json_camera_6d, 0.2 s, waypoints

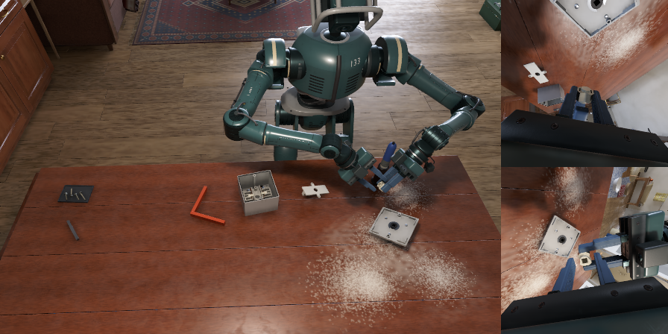R 406 50 1150, 78 54 31, 62 -71 -33, 35. L 427 59 1155, -63 70 33, 3 45 -89, 28. Base. Camera 1121, -1 -64 -77
{"right": {"position": [0.406, 0.050, 1.150], "rotation": [-0.041, -0.456, 0.889, 0.622, -0.708, -0.334], "gripper": 0.035}, "left": {"position": [0.427, 0.059, 1.155], "rotation": [0.779, 0.551, 0.299, 0.027, 0.447, -0.894], "gripper": 0.028}, "base": [0.000, 0.000, 0.000]}

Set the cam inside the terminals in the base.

{"right": {"position": [0.414, 0.056, 1.153], "rotation": [-0.040, -0.456, 0.889, 0.623, -0.707, -0.335], "gripper": 0.035}, "left": {"position": [0.427, 0.059, 1.155], "rotation": [0.779, 0.551, 0.299, 0.027, 0.448, -0.894], "gripper": 0.000}, "base": [0.000, 0.000, 0.000]}
